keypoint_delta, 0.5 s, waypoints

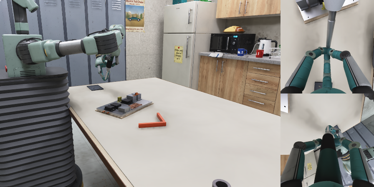R -191 177 1347, -26 79 55, -71 -54 44, 24, tips 0 -23 146, 23 14 146, -9 4 146. L -242 295 1420, 23 88 -42, -48 -27 -83, 0, tips 0 5 146, 5 -1 146, -5 -4 146. Base. Camera 421, 0 27 96, 100 -1 0

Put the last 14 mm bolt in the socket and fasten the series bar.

R500499500489492506510508493t501529483i462475468m531486474 L498500499488493477513507521t500479486i474513479m526516478 B500501500
